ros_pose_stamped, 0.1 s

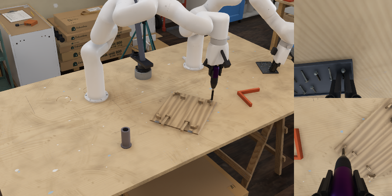R 455 129 203, 0 1 -100, -23 -97 -1, 35. L 376 683 31, -16 -20 -97, 79 -61 0, 6. Camera 1516 -924 983, -71 45 -54, 53 85 0
right_pose: {position: {x: 0.4552, y: 0.1295, z: 0.2025}, orientation: {x: -0.993, y: 0.114, z: 0.002, w: 0.006}}
right_gripper: {position: 0.0349}
left_pose: {position: {x: 0.3764, y: 0.6831, z: 0.0309}, orientation: {x: 0.891, y: 0.435, z: -0.115, w: 0.058}}
left_gripper: {position: 0.0063}

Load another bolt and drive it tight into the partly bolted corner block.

right_pose: {position: {x: 0.4550, y: 0.1293, z: 0.2009}, orientation: {x: -0.993, y: 0.114, z: 0.002, w: 0.006}}
right_gripper: {position: 0.0005}
left_pose: {position: {x: 0.3773, y: 0.6816, z: 0.0298}, orientation: {x: 0.891, y: 0.434, z: -0.116, w: 0.059}}
left_gripper: {position: 0.0090}
